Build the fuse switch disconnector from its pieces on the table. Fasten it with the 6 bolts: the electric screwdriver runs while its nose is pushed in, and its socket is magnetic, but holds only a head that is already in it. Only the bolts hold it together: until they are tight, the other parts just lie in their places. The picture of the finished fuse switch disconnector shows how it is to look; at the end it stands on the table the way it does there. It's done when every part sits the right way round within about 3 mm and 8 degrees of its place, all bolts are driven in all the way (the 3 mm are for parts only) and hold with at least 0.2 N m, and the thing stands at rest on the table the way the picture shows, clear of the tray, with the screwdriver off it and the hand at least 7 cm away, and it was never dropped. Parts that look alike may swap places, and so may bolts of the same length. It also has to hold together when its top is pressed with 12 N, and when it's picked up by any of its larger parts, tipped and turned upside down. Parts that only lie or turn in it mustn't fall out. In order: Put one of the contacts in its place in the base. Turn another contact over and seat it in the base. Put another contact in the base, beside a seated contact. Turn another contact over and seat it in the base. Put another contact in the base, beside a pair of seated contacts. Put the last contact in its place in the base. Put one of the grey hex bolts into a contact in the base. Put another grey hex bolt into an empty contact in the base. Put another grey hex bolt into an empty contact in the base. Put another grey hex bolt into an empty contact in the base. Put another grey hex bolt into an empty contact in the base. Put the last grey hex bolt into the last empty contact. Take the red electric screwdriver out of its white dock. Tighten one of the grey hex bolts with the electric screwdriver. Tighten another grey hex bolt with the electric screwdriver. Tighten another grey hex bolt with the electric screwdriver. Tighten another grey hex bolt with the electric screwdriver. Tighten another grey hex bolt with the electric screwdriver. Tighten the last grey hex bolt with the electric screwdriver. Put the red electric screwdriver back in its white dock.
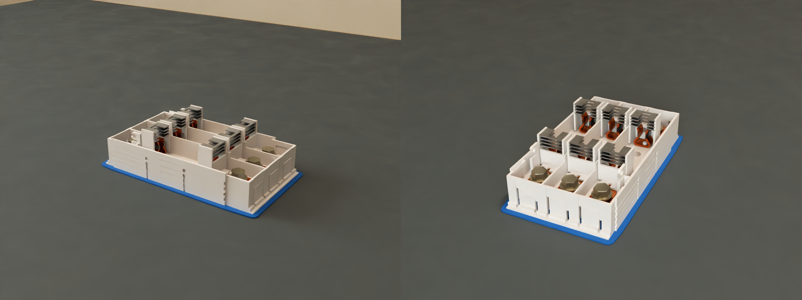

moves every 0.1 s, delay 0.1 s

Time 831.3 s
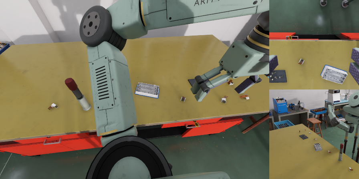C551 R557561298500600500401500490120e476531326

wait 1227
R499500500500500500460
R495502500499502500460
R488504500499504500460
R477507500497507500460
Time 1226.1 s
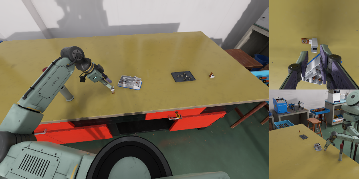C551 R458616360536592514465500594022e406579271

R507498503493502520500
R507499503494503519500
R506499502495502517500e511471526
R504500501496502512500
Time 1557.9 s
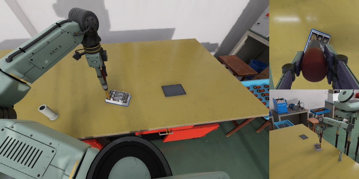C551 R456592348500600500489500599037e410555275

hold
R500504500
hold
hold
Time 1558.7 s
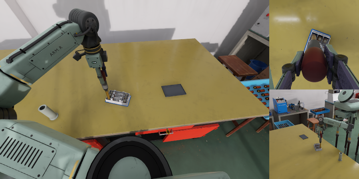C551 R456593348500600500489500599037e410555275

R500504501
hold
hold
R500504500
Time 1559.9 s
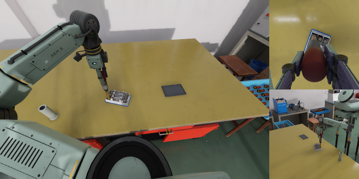C551 R456594348500600500489500599037e410556275

hold
hold
hold
Re500568529
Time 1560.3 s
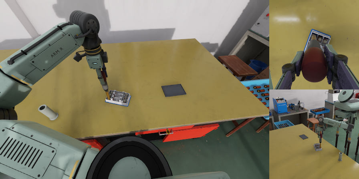C551 R456594348500600500489500599036e410556275

hold
R499506501
R499501500
R500493500e499487496
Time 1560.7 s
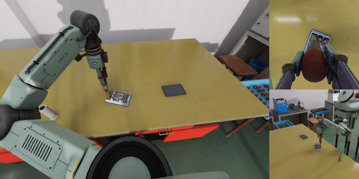C551 R456594348500600500488500599036e410572282

R501485502499499499500e500472495
R503479507499493499500e503463497
R506477512500487500500e507460501
R507486516501483501500e509463503
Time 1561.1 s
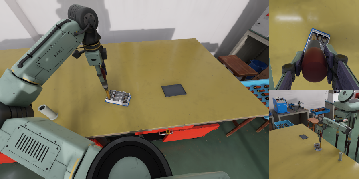C551 R457588350501600499483501598036e411559281

R507497516501484500500e508471503
R504500510501490500500
hold
R500499501
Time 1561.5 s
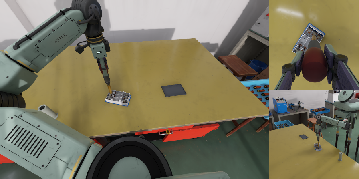C551 R459586355500600500465500594036e413551282

hold
R500499500
hold
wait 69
R499500499e500496498
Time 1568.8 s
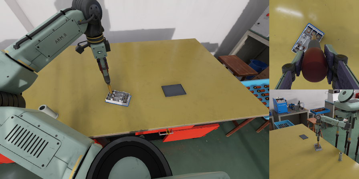C551 R459586355500600500465500594036e413552282

R497502499499499500500e500492495
R496504498e500490493
R496505498500498500500e500491492
R497505498
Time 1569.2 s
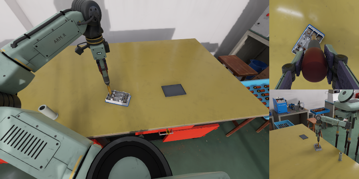C551 R458588355500600499464501593036e413548279

R499503499
R500502500
R500500500
hold
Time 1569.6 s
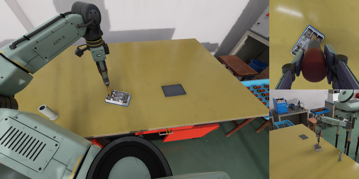C551 R457589355500600500463500593036e413549279

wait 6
R499499500
R499500500
R499501500
R499501500
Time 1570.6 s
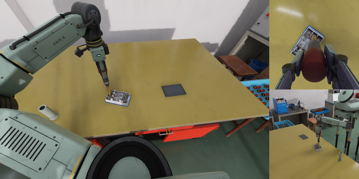C551 R457590355500600500463500593036e413549279

R500501500
R500501500
R500502500
R500502499
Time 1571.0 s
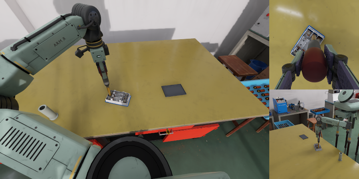C551 R457591355500600499463500593036e413550279

R500502499
hold
R500500501500500501500
R500498500
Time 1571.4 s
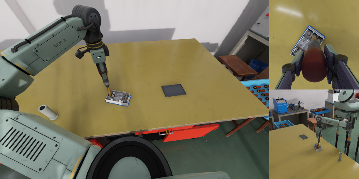C551 R457592355500600499463501593036e413550279

hold
hold
R500498500500500500500
hold
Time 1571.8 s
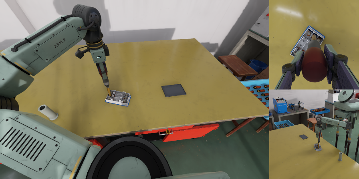C551 R457591354500600500463500593036e413550279

hold
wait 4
R500500500
R500503500
R500505500
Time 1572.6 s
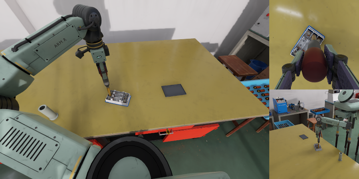C551 R457592355500600499463501593036e413550279

R500506500
hold
hold
hold
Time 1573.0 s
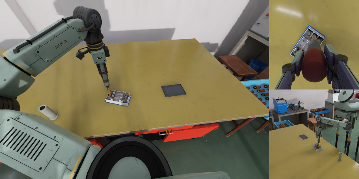C551 R457592355500600499463500593036e412551279

R500504500
hold
R500504500
R500504500
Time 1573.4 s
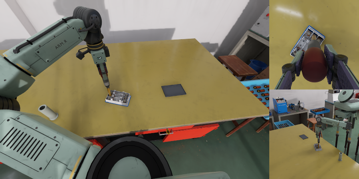C551 R457593355500600499463500593036e412551279

R500505500
hold
hold
R500504500
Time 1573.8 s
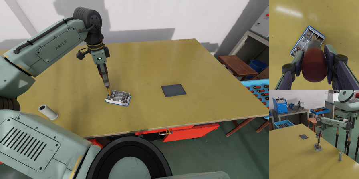C551 R457593355500600499463500593036e412551279

hold
R500505500
hold
hold
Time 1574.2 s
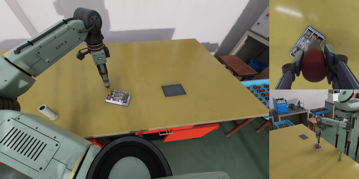C551 R457593355500600500463500593036e412551279

hold
R500504500
R500505500
hold
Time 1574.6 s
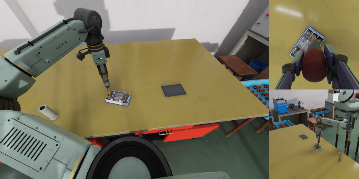C551 R457594355500600500463500593036e412552279

hold
R500504500
hold
R500505500
